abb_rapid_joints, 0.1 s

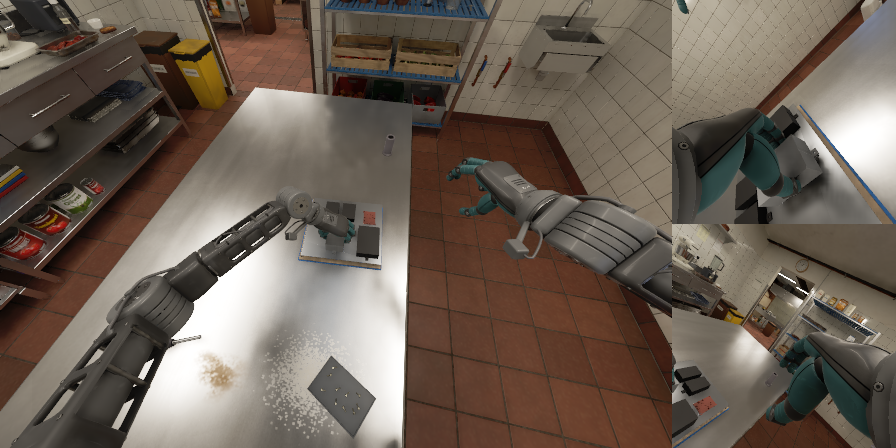R joints 96 78 -92 125 48 -37 51, 569 -242 1105, 47 17 -87, 81 30 50, 62, tips 15 8 125, 24 85 125, 6 85 126, -10 40 66. L joints 55 24 -61 75 81 -63 -61, 592 30 836, 19 -1 -98, 8 100 0, 52, tips 16 -12 125, 21 -79 125, 4 -79 125, -12 -79 122. Torso joints 323. Base. Head 4 57. Camera 230 5 1475, 55 4 -84, 7 -100 0
T_ROB_R: MoveAbsJ [96.3,77.7,-92.3,125.4,48.1,-37.2,50.6], vmax, fine, tool0;
T_ROB_R: g_MoveTo 62.1;
T_ROB_R: Set_thumb [15.1,8.2,124.7];
T_ROB_R: Set_index [24.1,85.3,125.5];
T_ROB_R: Set_middle [6.4,85.3,125.7];
T_ROB_R: Set_ring [-10.1,40.0,66.1];
T_ROB_L: MoveAbsJ [55.0,23.5,-61.5,74.7,81.3,-63.3,-61.5], vmax, fine, tool0;
T_ROB_L: g_MoveTo 52.2;
T_ROB_L: Set_thumb [15.6,-11.9,124.6];
T_ROB_L: Set_index [20.9,-78.9,125.3];
T_ROB_L: Set_middle [3.7,-79.2,125.2];
T_ROB_L: Set_ring [-12.2,-79.4,121.7];
Set_torso [323.4];
Set_base [0.0,0.0,0.0];
Set_head [3.9,56.9];

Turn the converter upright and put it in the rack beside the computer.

T_ROB_R: MoveAbsJ [96.3,77.7,-92.3,125.4,48.0,-37.2,50.6], vmax, fine, tool0;
T_ROB_R: g_MoveTo 62.4;
T_ROB_R: Set_thumb [15.2,7.9,124.7];
T_ROB_R: Set_index [24.1,85.4,125.5];
T_ROB_R: Set_middle [6.3,85.5,125.7];
T_ROB_R: Set_ring [-10.1,40.0,66.2];
T_ROB_L: MoveAbsJ [55.0,23.6,-61.5,74.8,81.3,-63.3,-61.5], vmax, fine, tool0;
T_ROB_L: g_MoveTo 37.1;
T_ROB_L: Set_thumb [16.6,-44.3,117.6];
T_ROB_L: Set_index [20.5,-61.0,122.4];
T_ROB_L: Set_middle [3.9,-69.8,122.8];
T_ROB_L: Set_ring [-12.1,-76.7,121.3];
